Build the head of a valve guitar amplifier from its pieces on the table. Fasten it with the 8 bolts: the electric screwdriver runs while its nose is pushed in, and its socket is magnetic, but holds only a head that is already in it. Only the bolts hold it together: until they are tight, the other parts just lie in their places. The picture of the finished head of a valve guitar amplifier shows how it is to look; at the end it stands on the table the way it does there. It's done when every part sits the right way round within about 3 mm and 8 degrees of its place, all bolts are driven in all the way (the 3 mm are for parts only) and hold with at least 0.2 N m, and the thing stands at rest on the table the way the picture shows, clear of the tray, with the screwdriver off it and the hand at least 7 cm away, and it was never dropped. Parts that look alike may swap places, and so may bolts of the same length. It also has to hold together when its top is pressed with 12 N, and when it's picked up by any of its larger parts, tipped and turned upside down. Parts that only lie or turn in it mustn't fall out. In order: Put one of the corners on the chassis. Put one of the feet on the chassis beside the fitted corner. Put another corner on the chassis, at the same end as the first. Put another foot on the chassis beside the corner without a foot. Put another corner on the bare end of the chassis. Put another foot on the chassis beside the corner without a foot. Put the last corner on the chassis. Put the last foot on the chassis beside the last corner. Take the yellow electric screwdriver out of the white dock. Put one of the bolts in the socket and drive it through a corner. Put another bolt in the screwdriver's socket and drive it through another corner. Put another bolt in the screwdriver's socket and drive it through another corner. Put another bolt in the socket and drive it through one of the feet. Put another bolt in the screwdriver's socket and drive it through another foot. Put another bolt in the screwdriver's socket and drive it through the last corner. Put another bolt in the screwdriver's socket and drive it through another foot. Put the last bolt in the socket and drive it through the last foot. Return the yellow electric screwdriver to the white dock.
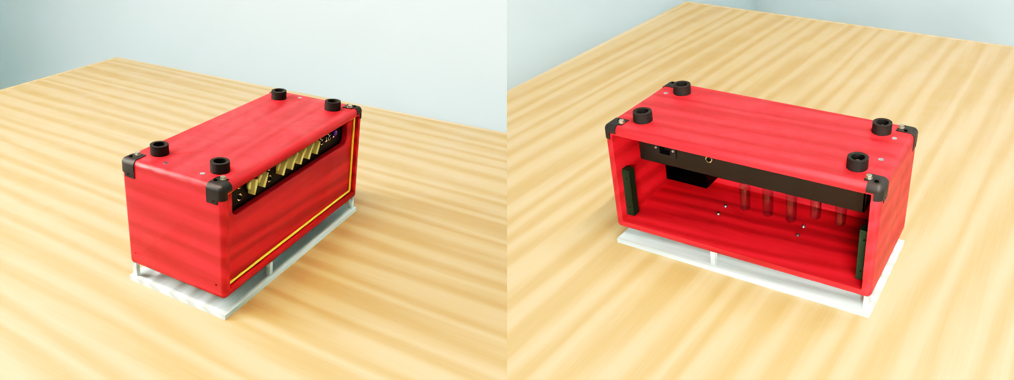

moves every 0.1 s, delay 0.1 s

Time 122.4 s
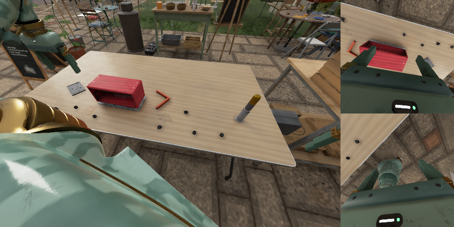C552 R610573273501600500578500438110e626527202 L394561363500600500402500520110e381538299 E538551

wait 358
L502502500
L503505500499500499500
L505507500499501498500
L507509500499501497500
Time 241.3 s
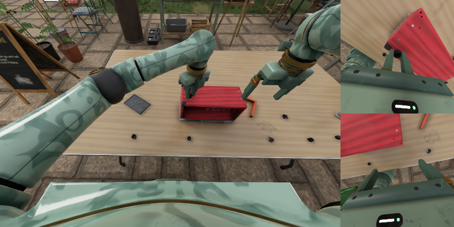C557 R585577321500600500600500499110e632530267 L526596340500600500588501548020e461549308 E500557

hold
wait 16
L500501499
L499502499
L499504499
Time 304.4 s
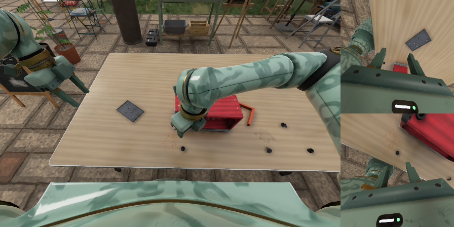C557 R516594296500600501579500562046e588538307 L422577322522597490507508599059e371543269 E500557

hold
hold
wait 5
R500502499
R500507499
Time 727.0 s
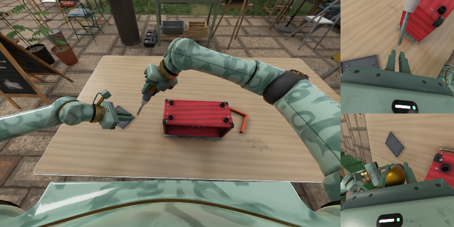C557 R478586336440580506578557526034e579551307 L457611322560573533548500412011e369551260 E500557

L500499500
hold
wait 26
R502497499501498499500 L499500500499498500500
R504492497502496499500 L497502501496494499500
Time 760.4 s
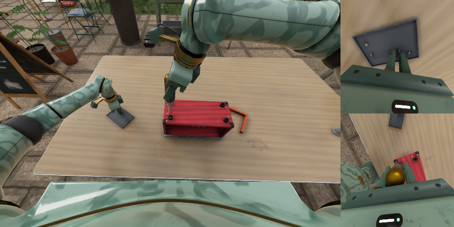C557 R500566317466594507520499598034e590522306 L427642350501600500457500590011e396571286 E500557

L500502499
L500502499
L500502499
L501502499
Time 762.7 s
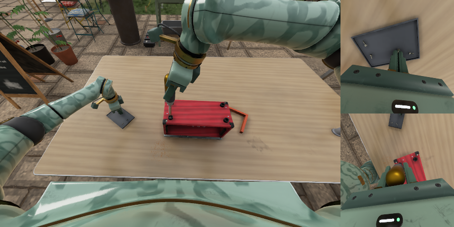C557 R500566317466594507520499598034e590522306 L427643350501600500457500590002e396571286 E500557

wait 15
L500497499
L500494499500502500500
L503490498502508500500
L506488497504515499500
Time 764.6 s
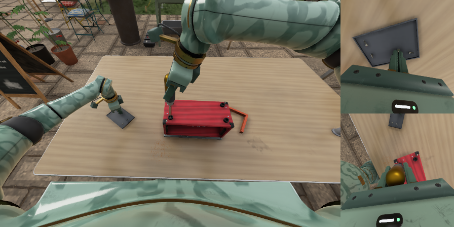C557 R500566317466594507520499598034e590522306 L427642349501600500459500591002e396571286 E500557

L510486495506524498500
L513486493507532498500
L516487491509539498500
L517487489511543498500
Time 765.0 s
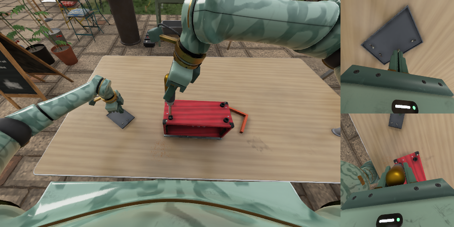C557 R500566317466594507520499598034e590522306 L432636347505599509498491600002e391568283 E500557

L517488488512544499500
L516488488513543499500
R500496499 L516488488513543500500
R500493500500501500500 L516488488514542501500
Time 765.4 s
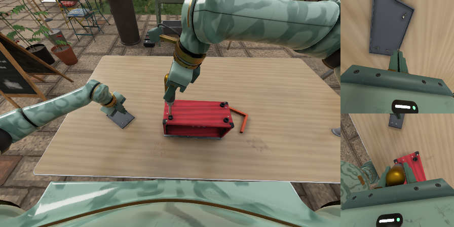C557 R500566317466594507520499598034e590522306 L440631342516597520558474577002e384565277 E500557

R498493503497506502500 L517488488516542501500
R495496508494511505500 L518488488516542501500
R490501514491519507500 L518487488517541502500
R487505520487526510500 L518487487519541503500
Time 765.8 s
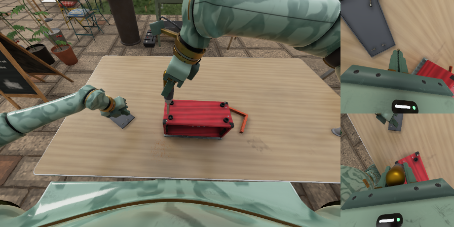C557 R498564319462592506531507595034e590522306 L447626337529591528591464521002e379562273 E500557

R484509525484531512500 L518487486520540503500
R483511528482534512500 L519486487521540502500
R482514529481534512500 L519487488523539502500e493490493
R482516528482532511500 L518488488524537502500
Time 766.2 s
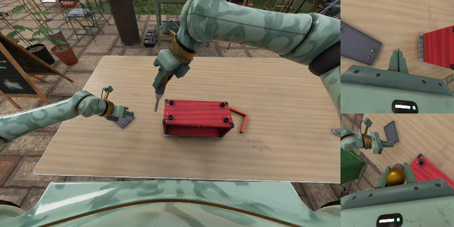C557 R491569331450586504566535566034e588527307 L455620331545583533585472456002e375559268 E500557

R483517522485527509500 L516488488522533502500
R484517514488520507500 L514489489519528502500
R487516505493513505500 L511492491515521501500
R490514499497506502500 L507495494510513501500
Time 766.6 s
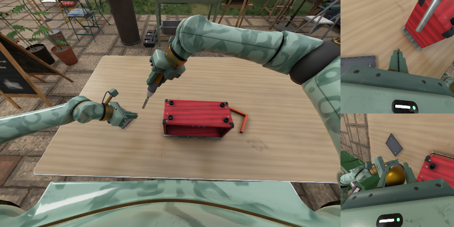C557 R484577339441581506578555531034e584534308 L461616326558574534556494417002e373556266 E500557

R494509497499502501500 L504497496505506500500
R497506497
R499503497
L500500499
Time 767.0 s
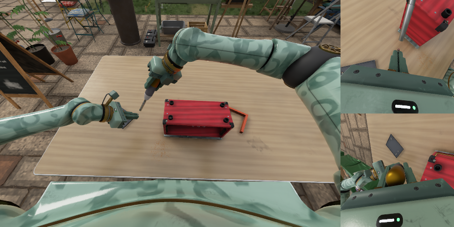C557 R482581339440580507578556527034e583537309 L463615325561572534549500413002e373555265 E500557

hold
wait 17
R500499499
R499501498
R498502497
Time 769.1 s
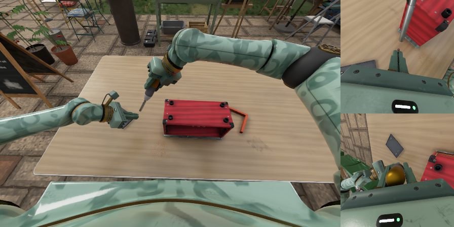C557 R482581338440580507578556527034e582537309 L463615325561572534549500413002e373555265 E500557

R498503497
R498503497
R498503497
R498502498
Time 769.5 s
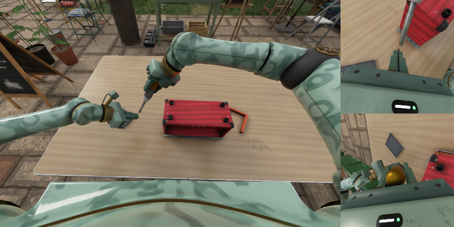C557 R480583337440580507578556527034e582538309 L463615325561572534549500413002e373555265 E500557

R498502498
R498502498
R498502498 L500499499
R499502498
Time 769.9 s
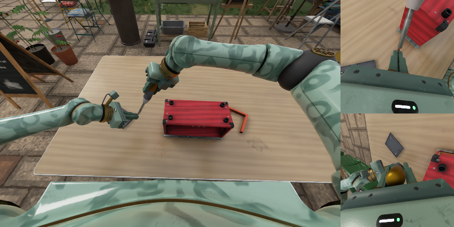C557 R479584337440580507578556527034e581539309 L463615325561572534549500413002e373555265 E500557

R498502498
R498501498 L500499500
R499501498
R499501498 L501499500500501500500
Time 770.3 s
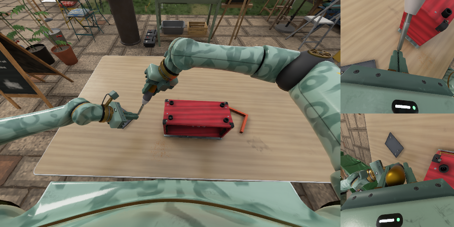C557 R479586336440580507578556527034e580540309 L462615325561572534549500413002e373555265 E500557

R501498499 L500498499500500500500
hold
hold
hold
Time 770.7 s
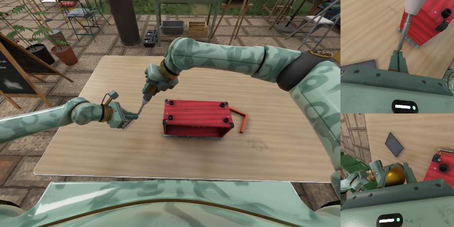C557 R479585336440580507578556527034e581540309 L462615325561572534549500413002e372555265 E500557

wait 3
R500499500
R500500501500501501500
R499500500
R499499499
R499498498500500500500 L501499500
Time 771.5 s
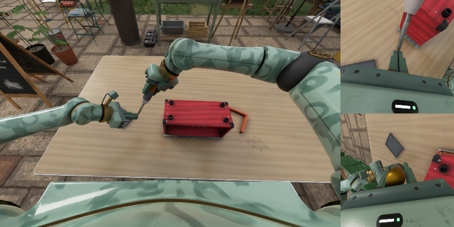C557 R479586337440580507578557526034e581540309 L462615325561572534549500413002e372555265 E500557

R499498497
R500499497
R501500498
R502501499
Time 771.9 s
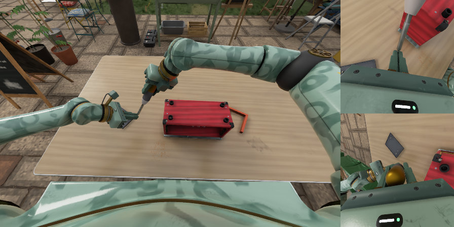C557 R479585336440580508578556527034e580540309 L462615325561572534549500413002e373555265 E500557

R502501500
R501500501
R499500501
R498499500502496500500
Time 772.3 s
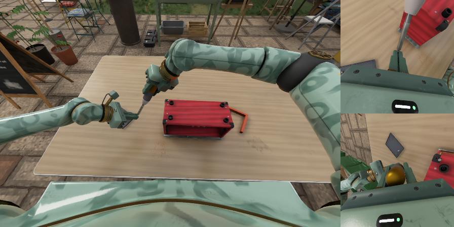C557 R479586337439579507578557526034e581540309 L462615325561572534549500413002e373555265 E500557

R498498499506491503500
R499498498508487504500
R499498497509486505500
R500498497509486505500
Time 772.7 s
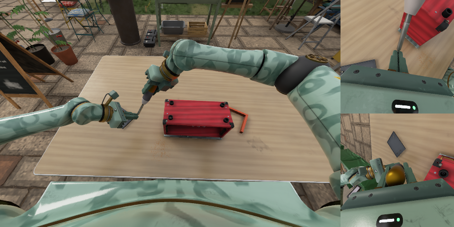C557 R478585337436577505572557539034e582543308 L462615325561572534549500413002e373555265 E500557

R500499497508486505500
R500500498508486505500
R500500499508486505500
R500499499508486504500
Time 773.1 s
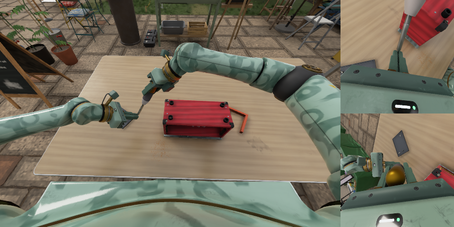C557 R478585336430571502558555560034e584549307 L462615325561572534549500413002e373555265 E500557

R499499499508486504500
R499499499508486504500
R499499498509486505500
R499499497509486505500
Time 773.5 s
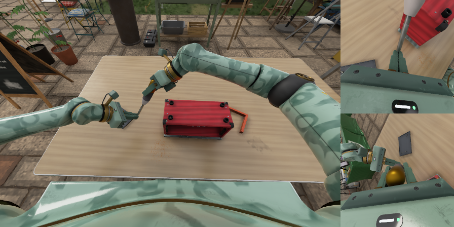C557 R478585336426567495540550577034e583554306 L462615325561572534549500413002e373555265 E500557

R499499497508486505500
R499499497508486504500
R500499498508486505500
R500499498508486505500
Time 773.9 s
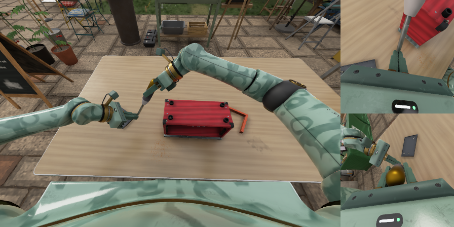C557 R477585335423563488519541589034e581558305 L462615325561572534549500413001e373555265 E500557

R500500498508486505500
R499500497507489503500
R499500498
hold
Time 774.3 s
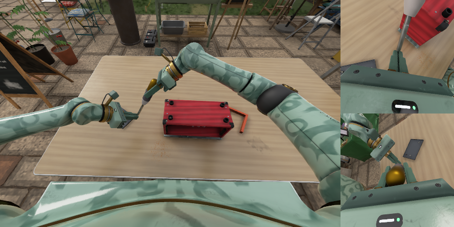C557 R477585334422559480499530595034e579561304 L462615325560572534549500413002e373555265 E500557

hold
hold
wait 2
Re494513495
hold
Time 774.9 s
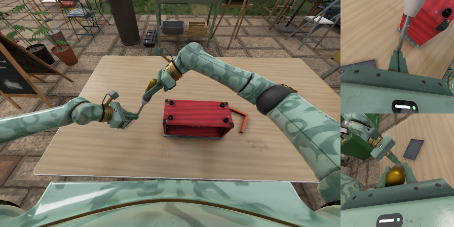C557 R477585334422560480498530595034e579561304 L462615325561572534549500413002e373555265 E500557

hold
hold
hold
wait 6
L500499500501500500505
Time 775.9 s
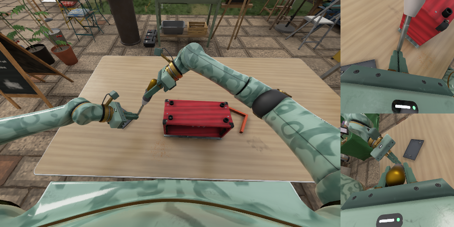C557 R477585334422560480498530595034e577564303 L462615325561572534549500413002e373555265 E500557

hold
L500500499500500499507
hold
hold
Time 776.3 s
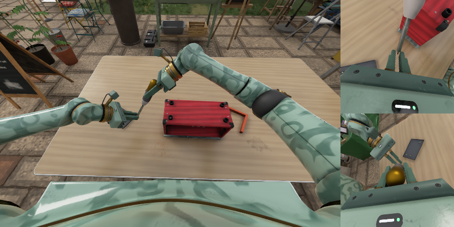C557 R477586334423560480498530595034e577564303 L462615325561572534549500413011e373555265 E500557

L498498498
L495496497
L491494495
L489494494
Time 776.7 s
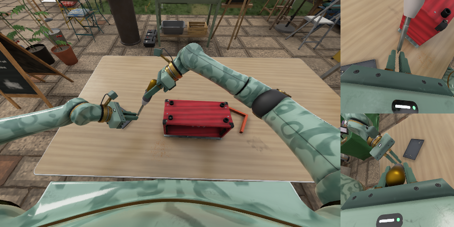C557 R477586334423560479498530595034e577564303 L461614324561571534549500413011e372554264 E500557

L489494493
L491494494
hold
hold
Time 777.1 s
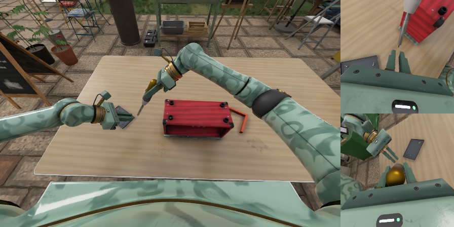C557 R477586334423560480498530595034e577564303 L457612322561571534549500413011e369551260 E500557

hold
hold
hold
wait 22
R503495500501500499500 L498502500498499502500
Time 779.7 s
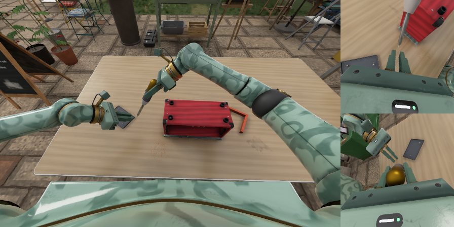C557 R477586334423560480498530595034e577564303 L457612322561571534549500413011e369550260 E500557

R506490500501501497500 L494506500496498505500
R512482501503502493500 L489512501493496508500
R518474502506503489500 L483517503490494512500
R525468502508504484500 L478522505487491516500
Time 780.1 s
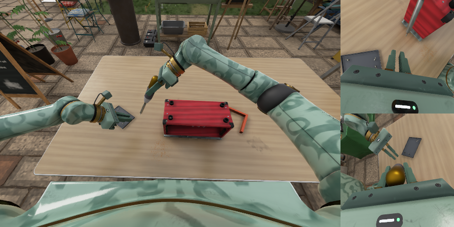C557 R481580335427566484503527596034e579560304 L453616322553579530553497415011e370551261 E500557

R531464501509505479500 L474526506484489519500
R534467502510505477500 L471528506483487520500
R533475505510505478500 L469527506483485520500
R528484506508504482500 L472525505485485519500
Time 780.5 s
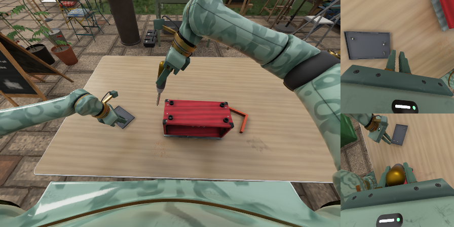C557 R494567336450587499515510598034e585539308 L442627325525595517567495426011e374553270 E500557

R521492504506503487500 L478521504487487517500
R513498502504502492500 L484518502490489513500
R506501501 L489515501493492509500
L494510501497496505500
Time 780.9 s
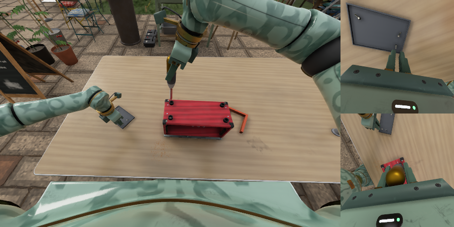C557 R502565337465594508520499598034e586528308 L433636327502600502580499440011e381556279 E500557

L498506500499499502500
hold
hold
hold
